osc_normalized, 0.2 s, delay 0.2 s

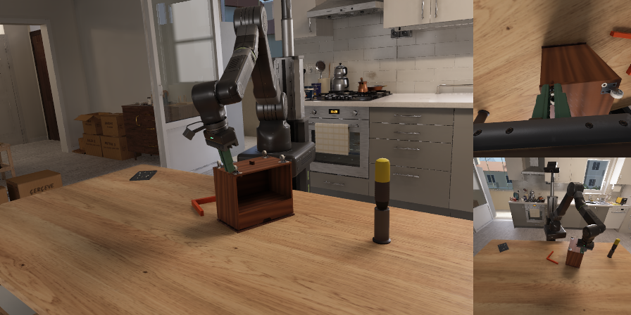R 606 77 205, -23 10 -97, -52 -85 4, 6. Base. Camera 1608 633 503, -86 -45 -23, -45 89 -7

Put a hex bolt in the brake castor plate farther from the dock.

[0.000, -0.001, -0.008, 0.000, 0.000, 0.000, 0.97, 0.000, 0.000, 0.000]
